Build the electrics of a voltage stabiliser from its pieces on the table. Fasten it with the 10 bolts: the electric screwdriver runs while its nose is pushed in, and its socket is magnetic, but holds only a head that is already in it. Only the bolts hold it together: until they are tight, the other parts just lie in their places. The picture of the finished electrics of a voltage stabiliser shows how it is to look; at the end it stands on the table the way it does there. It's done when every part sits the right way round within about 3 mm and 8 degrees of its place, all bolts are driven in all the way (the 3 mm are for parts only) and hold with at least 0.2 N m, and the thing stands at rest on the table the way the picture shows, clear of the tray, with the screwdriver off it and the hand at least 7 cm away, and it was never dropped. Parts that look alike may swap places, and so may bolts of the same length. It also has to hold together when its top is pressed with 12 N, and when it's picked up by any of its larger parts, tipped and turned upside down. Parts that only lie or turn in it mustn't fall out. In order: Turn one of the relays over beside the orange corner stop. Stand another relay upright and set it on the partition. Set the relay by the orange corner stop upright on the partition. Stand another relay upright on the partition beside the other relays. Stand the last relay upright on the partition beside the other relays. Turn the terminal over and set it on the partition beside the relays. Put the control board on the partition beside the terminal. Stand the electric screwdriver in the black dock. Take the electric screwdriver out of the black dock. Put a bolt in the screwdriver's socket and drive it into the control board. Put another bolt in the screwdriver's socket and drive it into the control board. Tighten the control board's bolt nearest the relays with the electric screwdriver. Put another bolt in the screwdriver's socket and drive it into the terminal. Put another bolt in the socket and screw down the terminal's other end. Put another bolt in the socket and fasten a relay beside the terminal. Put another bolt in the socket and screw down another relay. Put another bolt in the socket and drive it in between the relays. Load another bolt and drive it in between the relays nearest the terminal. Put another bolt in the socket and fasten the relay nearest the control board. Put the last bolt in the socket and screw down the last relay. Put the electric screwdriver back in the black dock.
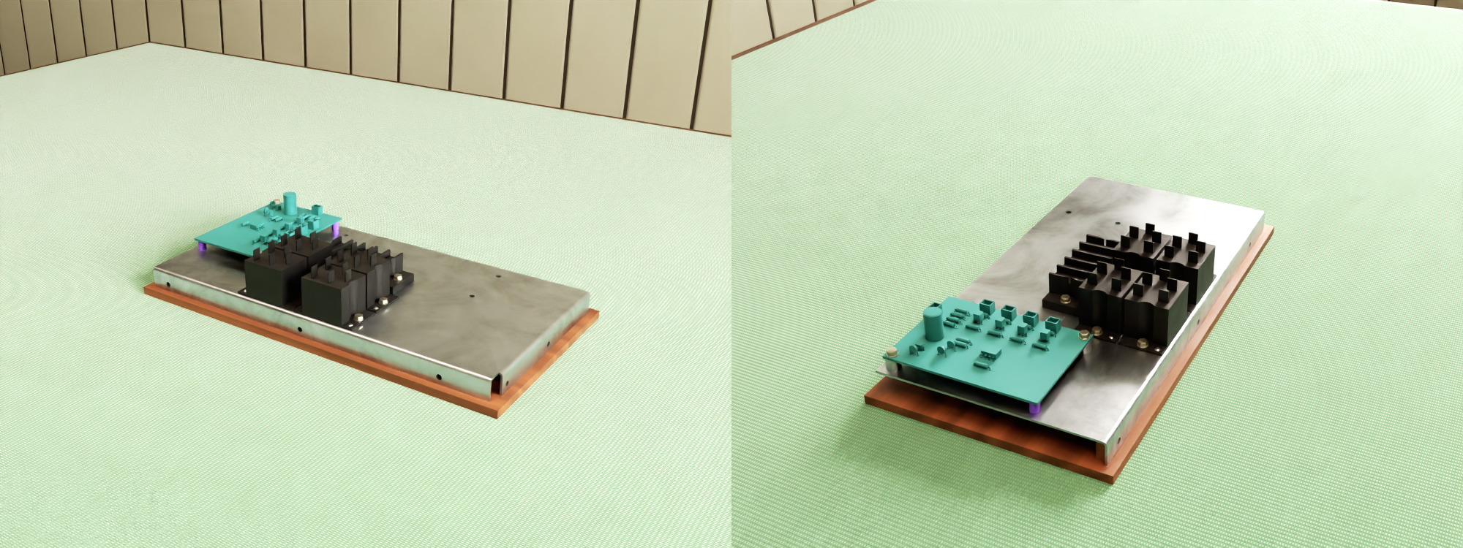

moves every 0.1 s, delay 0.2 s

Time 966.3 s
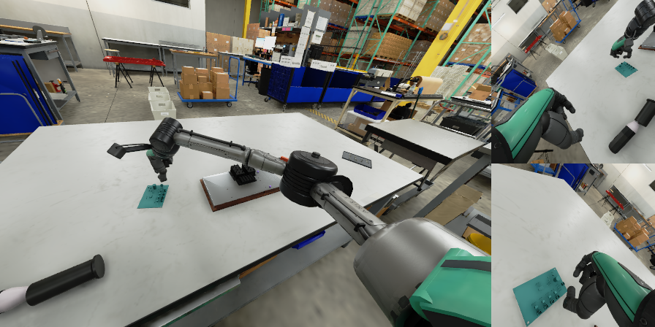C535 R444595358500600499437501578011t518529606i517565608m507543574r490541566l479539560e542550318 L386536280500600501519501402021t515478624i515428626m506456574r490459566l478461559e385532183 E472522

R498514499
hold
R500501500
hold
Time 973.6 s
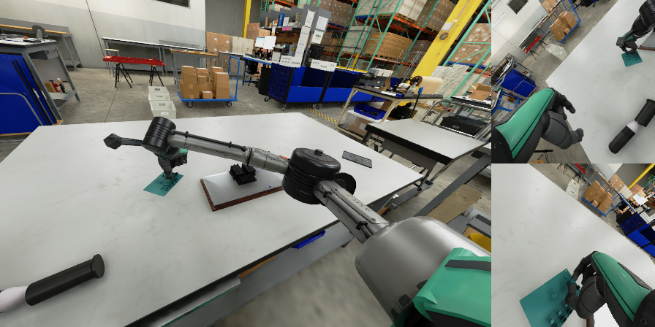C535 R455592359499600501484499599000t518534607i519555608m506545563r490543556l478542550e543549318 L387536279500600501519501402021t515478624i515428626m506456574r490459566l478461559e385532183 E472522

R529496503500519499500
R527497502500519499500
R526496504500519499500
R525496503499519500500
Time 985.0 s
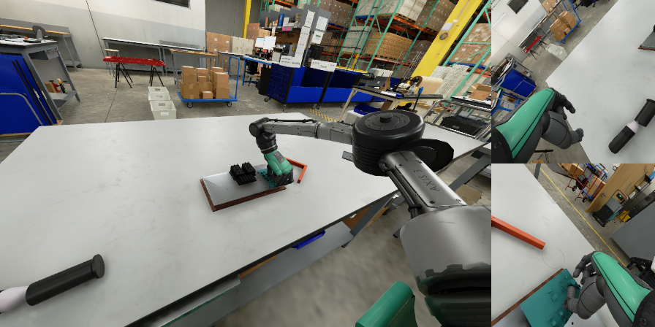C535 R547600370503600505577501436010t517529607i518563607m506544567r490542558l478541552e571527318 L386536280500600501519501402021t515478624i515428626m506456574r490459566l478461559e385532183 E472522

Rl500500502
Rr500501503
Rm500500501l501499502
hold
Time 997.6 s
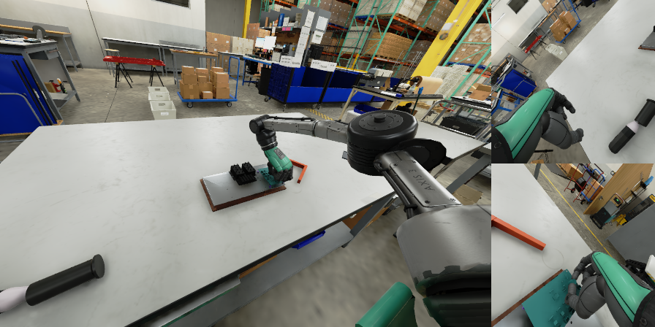C535 R548598371503600500577498436001t518535606i519556608m507545563r490543556l478542551e569527319 L386536280500600501519501402021t515478624i515428626m506456574r490459566l478461559e385532183 E472522

hold
R500502500
hold
R500501500499500500500t500502499i500497499
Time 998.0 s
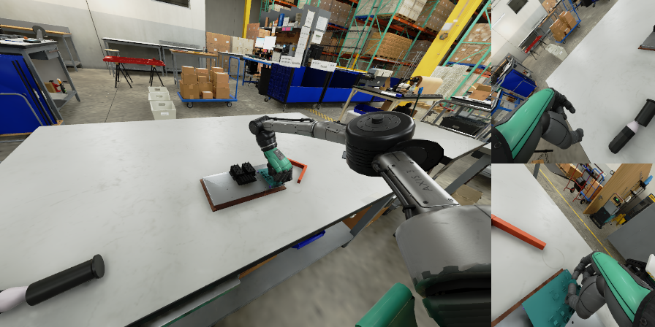C535 R547599371503600500577498436001t518535606i519556608m507545563r490543556l478542551e568528319 L386536280500600501519501402021t515478624i515428626m506456574r490459566l478461559e385532183 E472522

Rt500501500i500499500
R500500499t500499500i500501500
Rt500498500i500502500
Rt500497500i500502499
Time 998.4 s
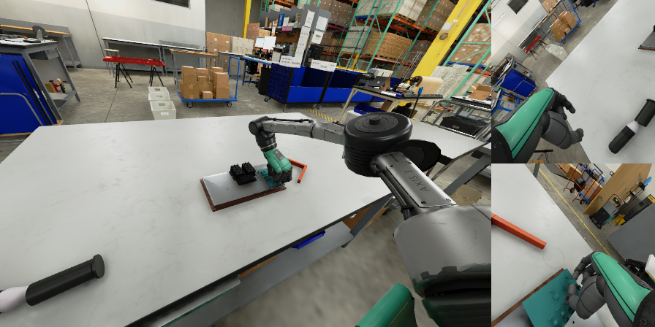C535 R547600371503600499577497436002t518534606i518556608m507545563r490543556l478542551e567528319 L386536280500600501519501402021t515478624i515428626m506456574r490459566l478461559e385532183 E472522

Rt500497501i500503500
Rt500496500i499506500m500499504r500499502l500499501
Rt500498500m500499506r500498506l501498505
Rm500500506r500499505l500499503
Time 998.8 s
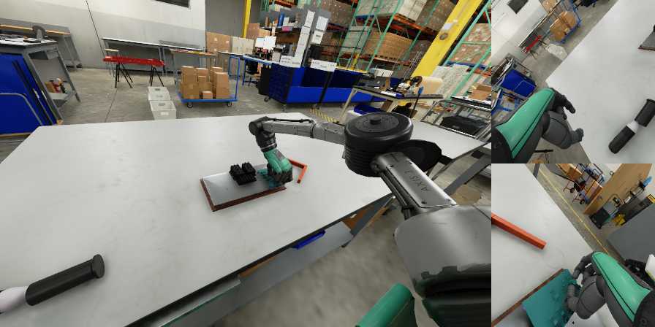C535 R547600371503600499577497436007t518531607i518560608m507545563r490543556l478542551e568528319 L386536280500600501519501402021t515478624i515428626m506456574r490459566l478461559e385532183 E472522

Rm500500506r500499503l501498503
Rm500500505r500500502l500498503
Rm500500504r500500502
Rr500500502l500500502
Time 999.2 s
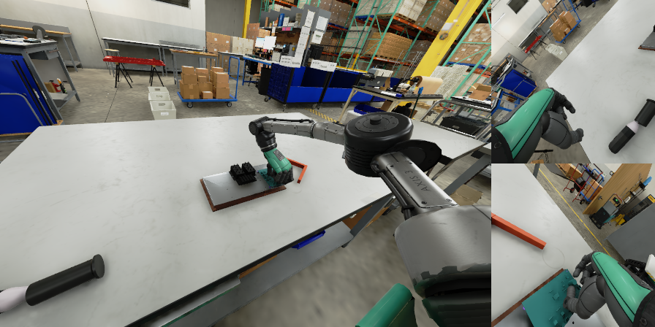C535 R547600371503600499577497436010t518529607i518564608m507544570r490541561l479540555e568528319 L386536280500600501519501402021t515478624i515428626m506456574r490459566l478461559e385532183 E472522

Rr500500502l500500502
Rr500500502
Rr500500502l500500501
Rl500501501
Rr500499501
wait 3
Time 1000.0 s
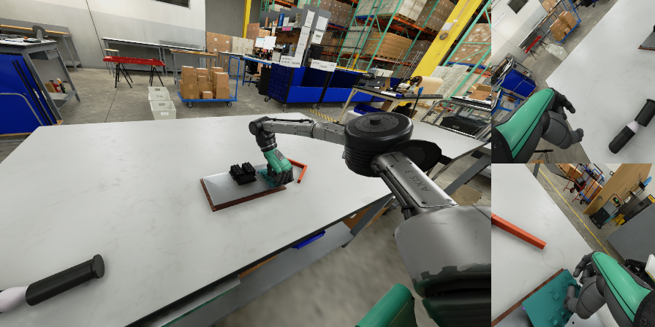C535 R547600371503600499577497436010t518529607i518564608m507544574r490541566l479539559e568528319 L386536280500600501519501402021t515478624i515428626m506456574r490459566l478461559e385532183 E472522

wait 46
R501500499501500502500
R502500498502501503500t500504500i501497500
Rt500505500i501495500
R501499500500500501500
Ri500495500
Rt499502500i500495500
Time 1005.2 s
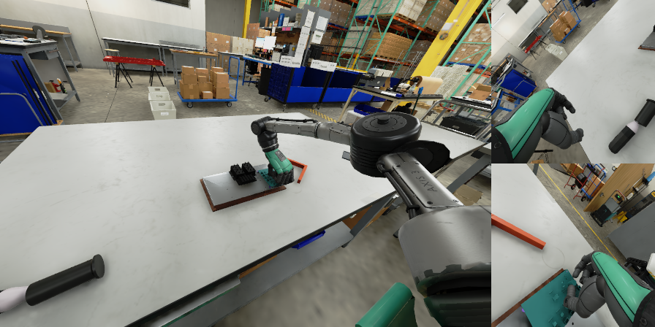C535 R548600371501600501576500435006t518532607i518562608m507544574r490540566l479539560e570528319 L386536280500600501519501402021t515478624i515428626m506456574r490459566l478461559e385532183 E472522

R500500499i500495500
Rt500499499i500499499
R500497500t501501498i501498498m500500499r500500499l500500499
R500495500t501504497i501496497m500500497r500500497l501500497
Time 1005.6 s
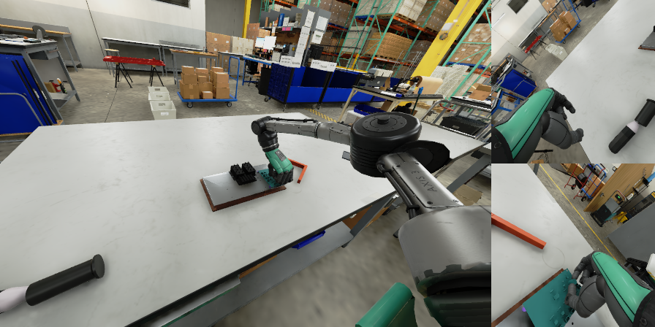C535 R548600371500600501576500436002t517534607i518557608m507544574r490540566l479539560e570528319 L386536280500600501519501402021t515478624i515428626m506456574r490459566l478461559e385532183 E472522

R500494500
R500495500500500499500t500505498i500495498m500500497r500500497l501501497
R500496500t500504499m500500497r500500497l500500498
Ri501495498m500500497l500500498
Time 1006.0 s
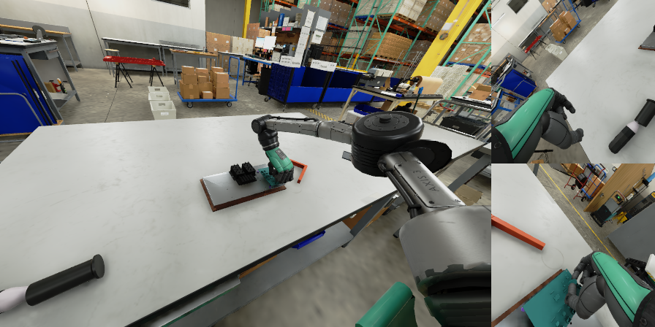C535 R548598371500600500576500436001t518535605i519556607m507544571r490540564l479539557e571527318 L386536280500600501519501402021t515478624i515428626m506456574r490459566l478461559e385532183 E472522

Rm500500497r500500497l500500498
Rm500500497l500501498
Rm500500497r500501497l500501498
Rm500500497l500501498
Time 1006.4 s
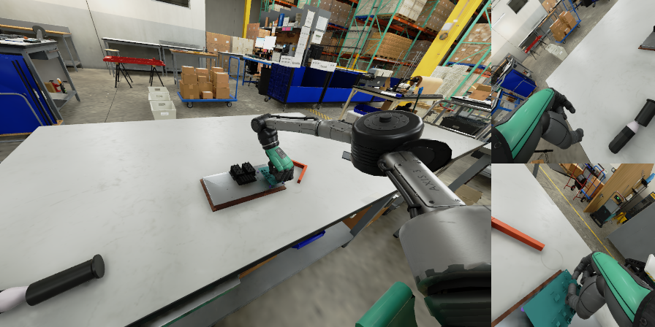C535 R548597371501600500576499436001t518535606i519556608m507544568r490540560l479540555e570527319 L386536280500600501519501402021t515478624i515428626m506456574r490459566l478461559e385532183 E472522

Rm500500497r500501498l500501498
Rm500501498
Rr500501499l500501499
hold
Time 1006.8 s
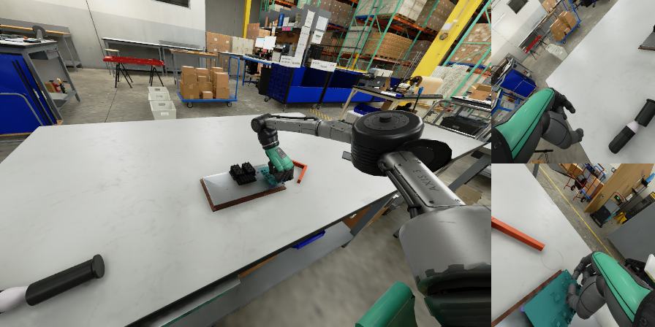C535 R548597371501600500576499436001t518534606i519556608m507544564r490541558l479541552e570527319 L386536280500600501519501402021t515478624i515428626m506456574r490459566l478461559e385532183 E472522

Rr499501499
Rr499501499
Rr500502499
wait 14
Rt501504498
hold
hold
hold
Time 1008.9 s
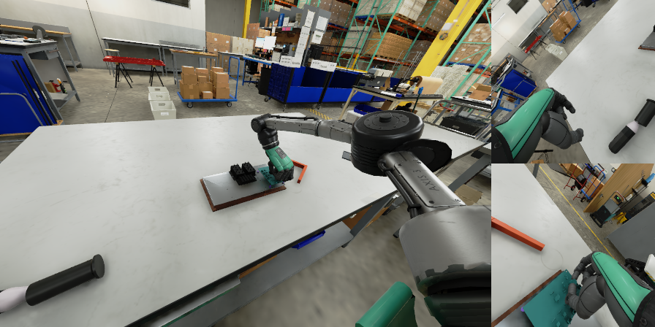C535 R548597371501600500576499436001t518535606i519556608m507545563r490543556l478542551e570527319 L386536280500600501519501402021t515478624i515428626m506456574r490459566l478461559e385532183 E472522

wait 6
Ri501495497
Rt500504499
hold
hold
hold
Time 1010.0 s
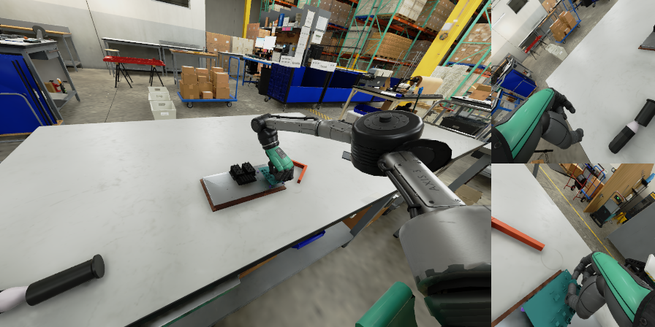C535 R548597371501600500576499436001t518535606i519556608m507545563r490543556l478542551e570527319 L386536280500600501519501402021t515478624i515428626m506456574r490459566l478461559e385532183 E472522

hold
Rt501504498
hold
hold
hold
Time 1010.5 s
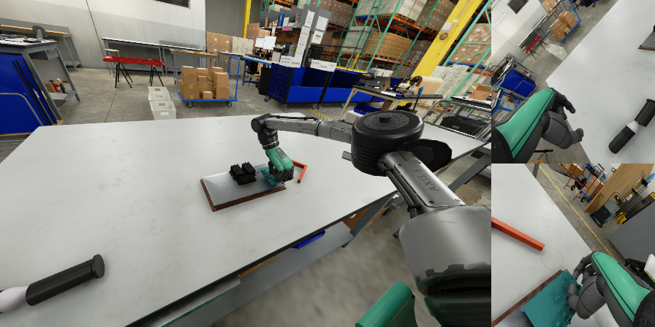C535 R548597371501600500576499436001t518534606i519556608m507545563r490543556l478542551e570527319 L386536280500600501519501402021t515478624i515428626m506456574r490459566l478461559e385532183 E472522

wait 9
R500501500
R500502501500501499500
R499502501499502498500
R498502500499502497500t500504499
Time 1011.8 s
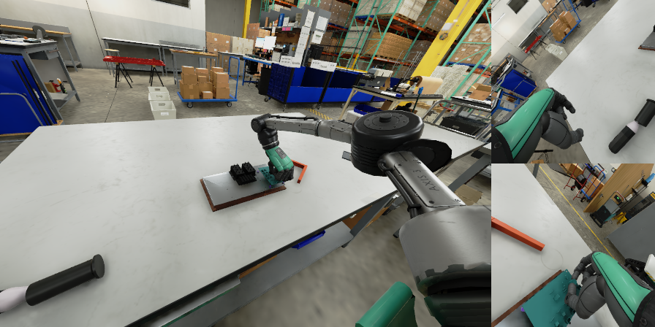C535 R548598371501600500576499436001t518534606i519556608m507545563r490543556l478542551e570527319 L386536280500600501519501402021t515478624i515428626m506456574r490459566l478461559e385532183 E472522

R499503500
R500502500
R501502500
hold
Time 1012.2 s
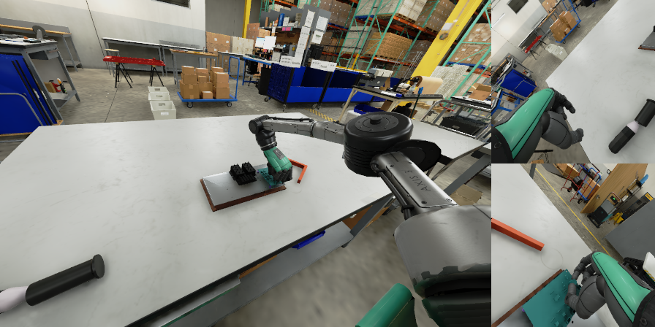C535 R547598371504600499575496434001t518534606i519556608m507545563r490543556l478542551e567528319 L386536280500600501519501402021t515478624i515428626m506456574r490459566l478461559e385532183 E472522

R500502500
R500502500
Rt500502499i500498499
Rt500499500i500501500
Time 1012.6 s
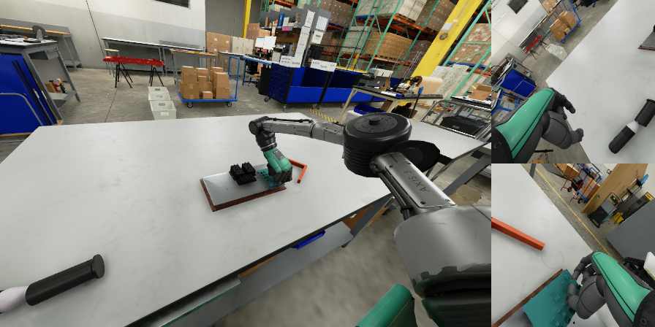C535 R548600371504600499575497434001t518534606i519556608m507545563r490543556l478542551e567529319 L386536280500600501519501402021t515478624i515428626m506456574r490459566l478461559e385532183 E472522

hold
Rt500498500i500502500
Rt500497500i500502500
Rt500495502i499504500
R500500500t500496500i499506500m500499505r500498504l501498503
Rt500499500m500499506l500499503
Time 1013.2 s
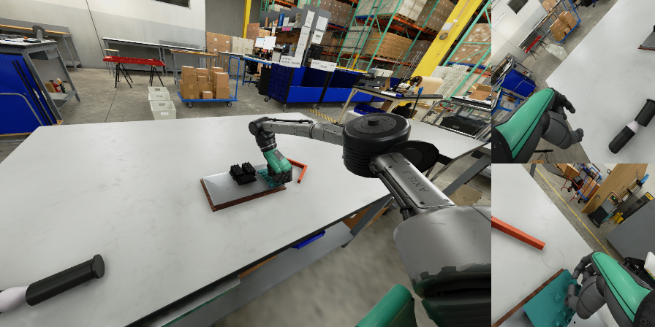C535 R548600371504600499575497434005t518532606i519558608m507545563r490543556l478542551e567529319 L386536280500600501519501402021t515478624i515428626m506456574r490459566l478461559e385532183 E472522

Rm500500506r500498507l500498505
Rm499500506r500499504l500499503
Rm499499505r500500504
Rm500499504r500500502l500500502
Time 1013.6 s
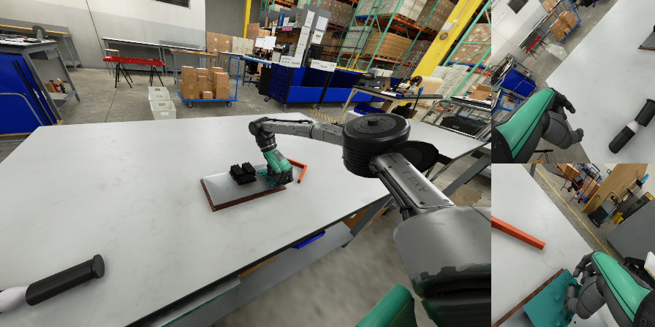C535 R548600371504600499575497434010t518529607i518564608m507544568r490541560l478540555e567529319 L386536280500600501519501402021t515478624i515428626m506456574r490459566l478461559e385532183 E472522

Rm500500502r500500502
Rr500500502
Rr500499502l501499502
hold
hold
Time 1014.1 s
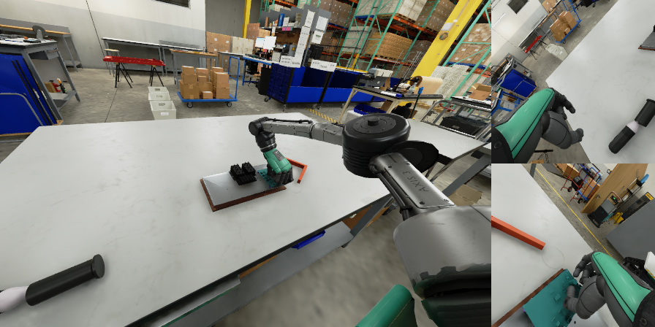C535 R548600371504600499575497434010t518529607i518564608m506543574r490541566l478539558e567529319 L386536280500600501519501402021t515478624i515428626m506456574r490459566l478461559e385532183 E472522

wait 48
R501499499500499501500
R502498499500496502500e505494498
R502498499501495502500
R501498499501497502500
R500500499500499501500
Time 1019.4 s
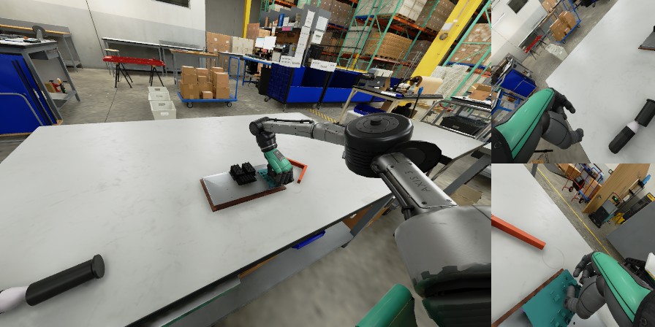C535 R548600371503600499577497436010t518529607i518564608m506543574r490540566l479539559e568528319 L386536280500600501519501402021t515478624i515428626m506456574r490459566l478461559e385532183 E472522

hold
Rt500505500i501495500
hold
Ri501495500
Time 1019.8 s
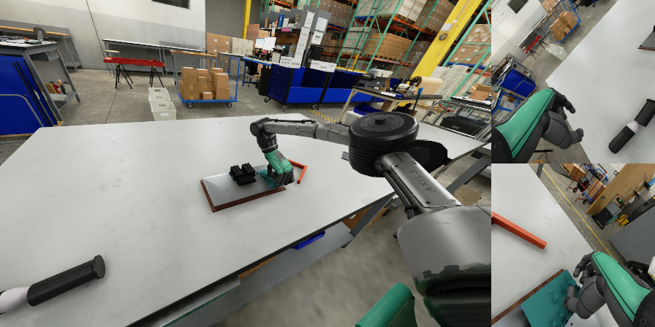C535 R548600371501600500578499438010t518529607i518564608m506543574r490540566l479539559e569528319 L386537280500600501519501402021t515478624i515428626m506456574r490459566l478461559e385532183 E472522

Ri500495500
Rt499501500i500495500
Ri500499500
Rt500501499i501497499r500500499
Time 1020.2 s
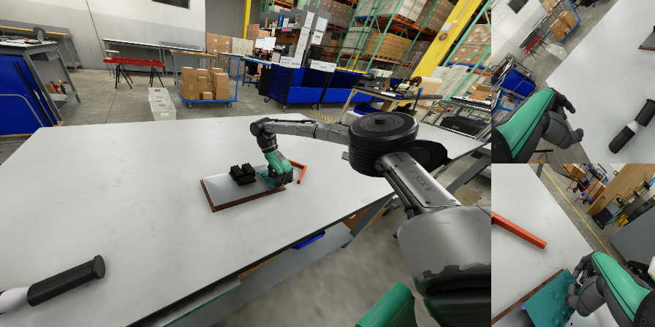C535 R548600371501600500578499438002t518534607i519559608m506544574r490540566l479539560e569528319 L386537280500600501519501402021t515478624i515428626m506456574r490459566l478461559e385532183 E472522

Rt501503497i501496497m500500497r500500497l500500498
R500498500t501504497i501495497
R500496500t501505498i501495498m500500497r500500497l501500497
R500494500m500500497r500500497
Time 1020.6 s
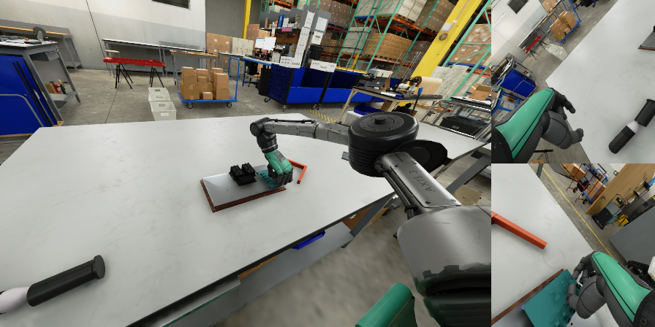C535 R548600371501600500578499438000t518534606i519556608m506544573r490540565l479539559e569528319 L386537280500600501519501402021t515478624i515428626m506456574r490459566l478461559e385532183 E472522

R500494500m500500497r500500497l501500497
R500495500t500505498i500495497m500500497r500500497
Rm500500497r500500497l500500498
Rm500500497r500500497l500500498
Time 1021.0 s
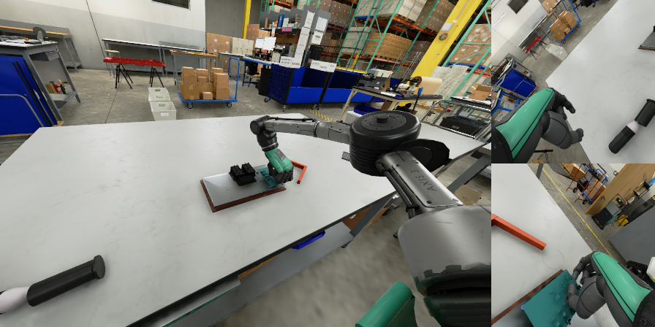C535 R548598371501600500578499438000t518535606i519556608m506544569r490540561l480539556e570527319 L386537280500600501519501402021t515478624i515428626m506456574r490459566l478461559e385532183 E472522

Rm500500497r500501498
Rm500500497l500501498
Rm500501498r499501499
R500499500m500501498r499501499
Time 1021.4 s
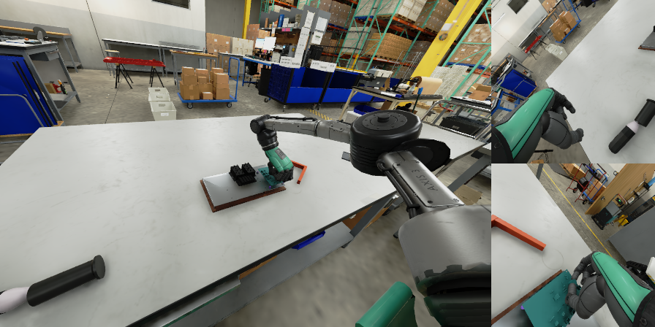C535 R548598371501600500578499438000t518535606i519556608m506544566r491540558l480539553e570527319 L386537280500600501519501402021t515478624i515428626m506456574r490459566l478461559e385532183 E472522

Rl500501499
Rr500501499
Rr500501499l500501500
Rr500502499l499501500
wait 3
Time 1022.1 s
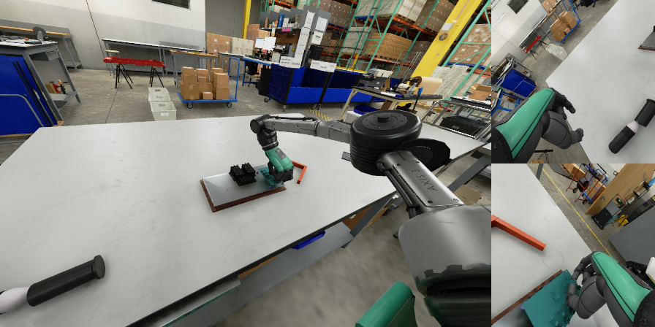C535 R548598371501600500578499438000t518535606i519556608m506545562r490543556l478541551e570527319 L386537280500600501519501402021t515478624i515428626m506456574r490459566l478461559e385532183 E472522

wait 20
Ri501494497
hold
hold
hold
Rt501505498
hold
hold
hold
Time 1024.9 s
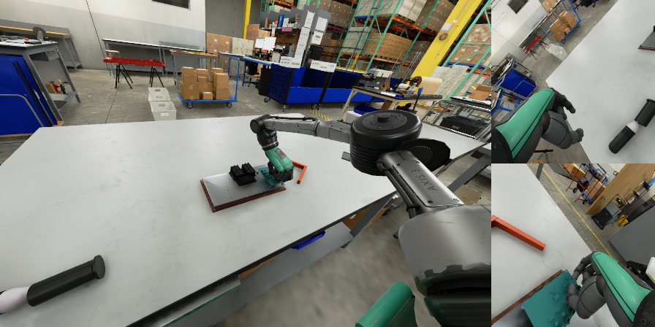C535 R548598371501600500578499438001t518535606i519555608m506545562r490543556l478541551e570527319 L386537280500600501519501402021t515478624i515428626m506456574r490459566l478461559e385532183 E472522

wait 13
Ri501494496
hold
R500500500
R500502500500500499500
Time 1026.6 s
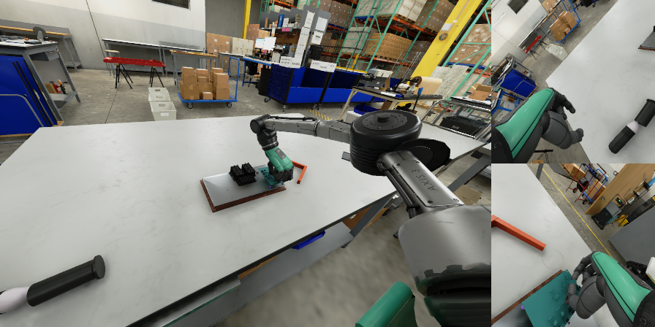C535 R548598371501600500578499438001t518534606i519555608m506545562r490543556l478541551e570527319 L386537280500600501519501402021t515478624i515428626m506456574r490459566l478461559e385532183 E472522

R499503501499500498500
R499503501498500498500
R499502501
R499502500
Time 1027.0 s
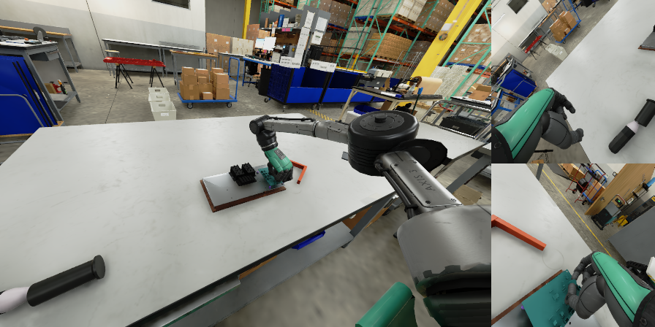C535 R547598371503600500578498438001t518534606i519555608m506545562r490543556l478541551e568527319 L386537280500600501519501402021t515478624i515428626m506456574r490459566l478461559e385532183 E472522

R500502500
R500502500
R500502500
R500502500t500504498
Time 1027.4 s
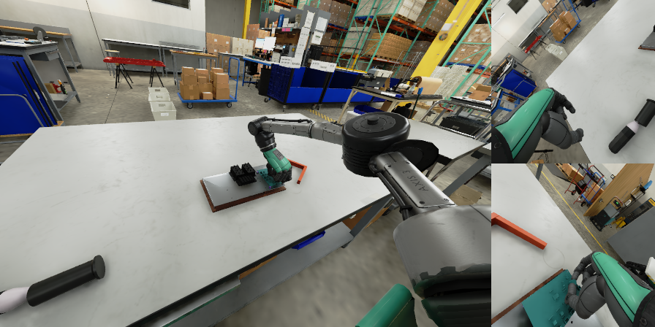C535 R547600371504600498578496438001t518534606i519555608m506545562r490543556l478541551e567528319 L386537280500600501519501402021t515478624i515428626m506456574r490459566l478461559e385532183 E472522

Rt500502499i500497498
Rt500499500i500500501
Ri500501500
Rt500498500i500502500
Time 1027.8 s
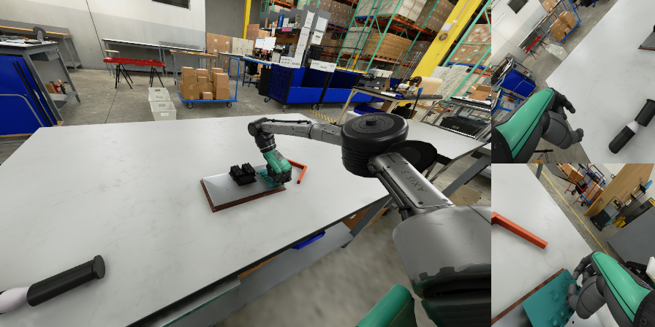C535 R547600372503600498578496438001t518534606i519555608m506545562r490543556l478541551e566529320 L386537280500600501519501402021t515478624i515428626m506456574r490459566l478461559e385532183 E472522

Rt500497500i499505500m500500501r500499501l500500501
Rt500494501i499509500m500499506r500498505l500499504
Rt500497500r500499505l501498505
Rm500500506r500499505l501498506
Rm500500506r500499505
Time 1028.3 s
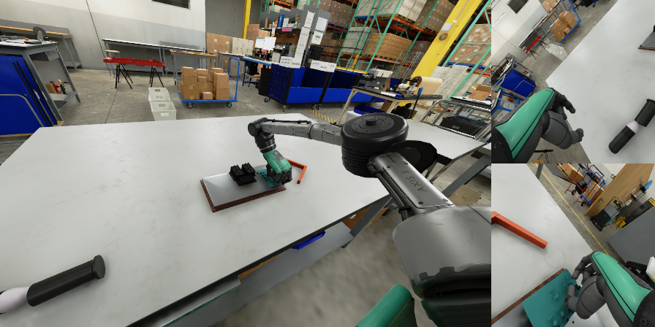C535 R547600372503600498578496438007t518530607i518560608m506544564r490542557l478541553e566529320 L386537280500600501519501402021t515478624i515428626m506456574r490459566l478461559e385532183 E472522

Rm500500505r500499505l500500503
hold
Rm500500502l500500501
hold
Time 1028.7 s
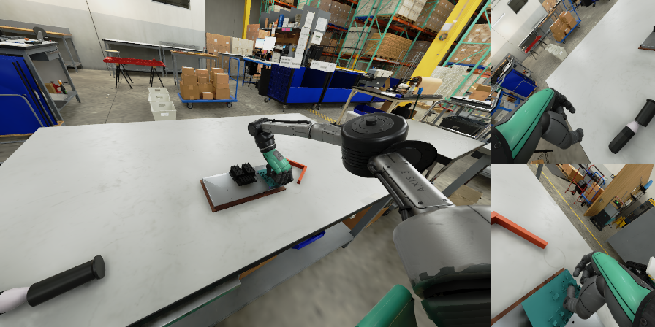C535 R547600372503600498578496438011t518529606i518565608m506544572r490541564l479539558e566529320 L386537280500600501519501402021t515478624i515428626m506456574r490459566l478461559e385532183 E472522

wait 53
R501499500501501501500
R501499500503501503500t499503500i500496500
Rt499505500i500495500
Ri501495500
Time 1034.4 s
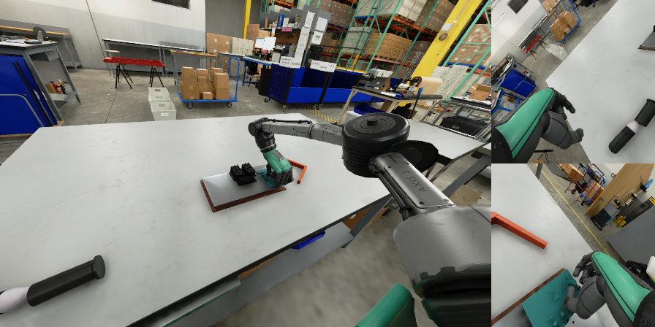C535 R547600372503600499578497438011t518529606i518565608m506543574r490540566l479539560e567529319 L386537280500600501519501402021t515478624i515428626m506456574r490459566l478461559e385532183 E472522

R500499500t500503500i501494500
Ri501495500
Rt500501500i500495500
Rt500499499i500499498
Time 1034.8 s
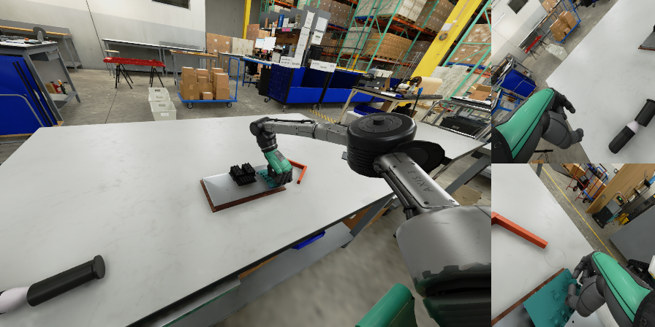C535 R547600372501600501578500437002t517534606i519558608m506544574r490540566l479539560e569528319 L386537280500600501519501402021t515478624i515428626m506456574r490459566l478461559e385532183 E472522

R500497500t501501498i501497497m500500498r500500498l500500498
R500494500t501504497i501496497m500500497r500500497
R500493499m500500497l501500497
R500494499t500504499i500495499m500500497r500500497
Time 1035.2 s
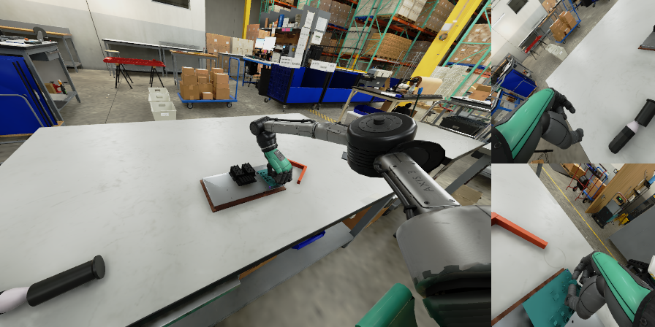C535 R547599372501600501578500437002t518534606i519556607m506544573r490540565l479539559e569528319 L386537280500600501519501402021t515478624i515428626m506456574r490459566l478461559e385532183 E472522

Rm500500497r500500497l501501497
R500498500t500504499m500500497
Ri501495497m500500497r500500497l500500498
Rm500500497l500500498
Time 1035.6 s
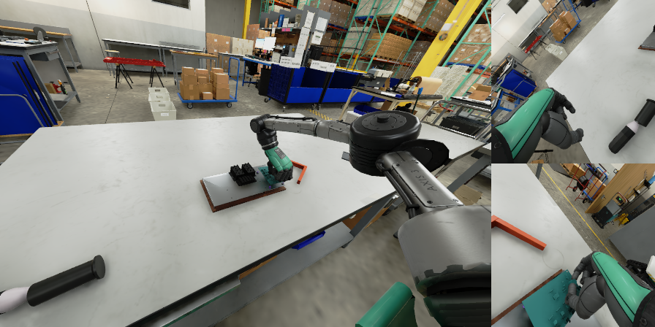C535 R547598372501600501578500437000t518535606i519556608m506544570r490540562l479539556e569527319 L386537280500600501519501402021t515478624i515428626m506456574r490459566l478461559e385532183 E472522

Rm500500497r500501497l500500498
Rm500500497l500501498
Rr500501498
Rm500501498r500501498l500501499
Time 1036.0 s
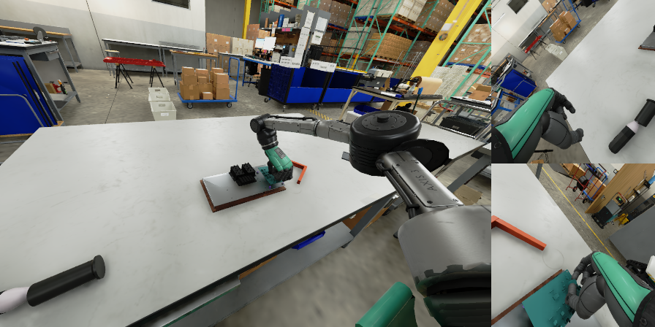C535 R547597372501600501578500437000t518534606i519556608m506544565r490541558l479540553e569527319 L386537280500600501519501402021t515478624i515428626m506456574r490459566l478461559e385532183 E472522

hold
Rr499501499
Rl500501499
hold
hold
Rr500501500
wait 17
Rt500504498
hold
hold
hold
